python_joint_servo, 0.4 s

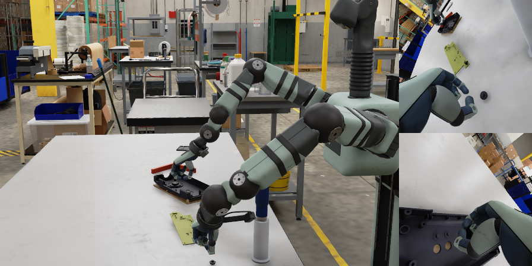R joints 123 17 29 94 37 9 -1, 599 -206 54, 0 0 -100, 96 -26 0, 0, tips 14 30 90, 15 49 91, 6 37 62, -9 34 55. L joints 116 39 12 71 -14 -51 -94, 550 319 34, 0 0 -100, -26 97 0, 1, tips 15 -29 91, 15 -49 92, 6 -36 63, -9 -34 55. Torso joints 631. Base. Camera 638 1429 589, -6 -97 -22, -100 6 -1
right.servo_j([2.142, 0.294, 0.510, 1.647, 0.651, 0.165, -0.022])
right.gripper.move(0.000)
right.move_thumb(0.014, 0.030, 0.090)
right.move_index(0.015, 0.049, 0.091)
right.move_middle(0.006, 0.037, 0.062)
right.move_ring(-0.009, 0.034, 0.055)
left.servo_j([2.025, 0.680, 0.210, 1.236, -0.242, -0.884, -1.635])
left.gripper.move(0.001)
left.move_thumb(0.015, -0.029, 0.091)
left.move_index(0.015, -0.049, 0.092)
left.move_middle(0.006, -0.036, 0.063)
left.move_ring(-0.009, -0.034, 0.055)
torso.move(0.631)
base.move(0.000, 0.000, 0.000)

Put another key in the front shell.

right.move_index(0.016, 0.049, 0.091)
right.move_middle(0.005, 0.037, 0.062)
left.servo_j([1.998, 0.688, 0.195, 1.276, -0.258, -0.828, -1.658])
left.move_thumb(0.015, -0.030, 0.090)
left.move_middle(0.005, -0.036, 0.062)
